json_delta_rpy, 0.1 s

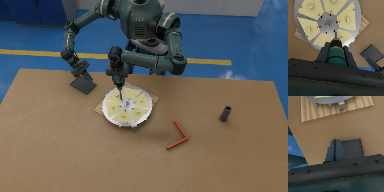R 442 -97 57, -5 67 -74, 100 8 0, 2. L 447 147 194, 0 0 -100, 42 -91 0, 36. Base. Camera 1065 728 1173, -50 -34 -80, -56 83 0

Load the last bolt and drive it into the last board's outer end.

{"right": {"position": {"x": -6.1, "y": 13.9, "z": 3.4}, "rotation": {"roll": 5.6, "pitch": 0.7, "yaw": 0.1}, "grip": 0.00}, "left": {"grip": 0.20}}
